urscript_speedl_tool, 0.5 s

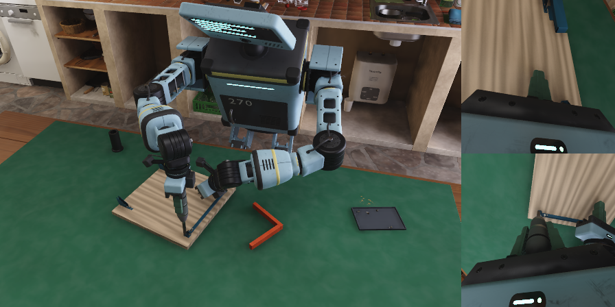R -153 737 736, -3 100 0, 10 0 100, 35. L -110 859 921, -47 74 48, 72 1 69, 0. Base. Camera 889, -1 60 80, 100 1 0

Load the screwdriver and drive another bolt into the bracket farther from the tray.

speedl(in_tool([0.000, 0.000, 0.001, 0.00, 0.00, 0.00]), a=5) # right
rq_move(197) # right
speedl(in_tool([0.000, 0.000, 0.000, 0.00, 0.00, 0.00]), a=5) # left
rq_move(254) # left
set_base([0.000, 0.000, 0.000])
